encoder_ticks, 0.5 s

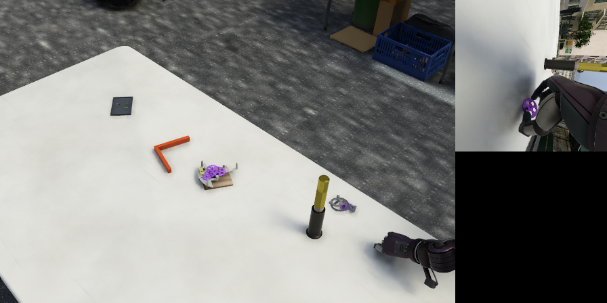R joints 10 15 40 58 -54 -61 29, 258 -569 9, -64 -30 -70, 43 -90 0, 17, tips 14 18 91, 14 58 92, 5 38 54, -8 34 49, -18 34 44. Torso joints 770. Base. Camera 1250 -395 1164, -59 -46 -66, -61 79 1
2164,2219,2504,2713,1435,1349,2372,17,14,18,91,14,58,92,5,38,54,-8,34,49,-18,34,44,770,0,0,2048

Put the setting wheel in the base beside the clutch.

2149,2208,2521,2769,1474,1349,2340,2,14,21,89,15,54,90,5,38,54,-8,35,48,-18,34,44,770,0,0,2048
